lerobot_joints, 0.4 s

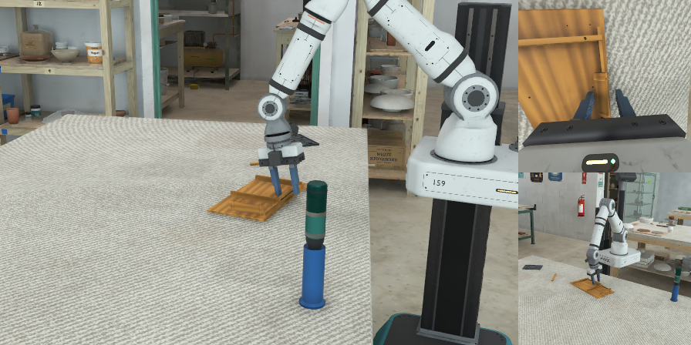R joints 72 42 112 7 37 105, 212 -419 786, 1 21 -98, 5 98 21, 40. Torso joints 480. Base. Camera 1741 105 1335, -89 -35 -30, -37 93 1
{"j1.pos": 72.1, "j2.pos": 42.0, "j3.pos": 112.4, "j4.pos": 6.9, "j5.pos": 37.1, "j6.pos": 104.8, "grip.pos": 37, "t1.pos": 480.1, "forward.pos": 0.0, "left.pos": 0.0, "turn_left.pos": 0.0}

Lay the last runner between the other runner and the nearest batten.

{"j1.pos": 69.8, "j2.pos": 38.2, "j3.pos": 121.0, "j4.pos": -0.2, "j5.pos": 20.9, "j6.pos": 113.2, "grip.pos": 37, "t1.pos": 480.2, "forward.pos": 0.1, "left.pos": 0.0, "turn_left.pos": 0.0}
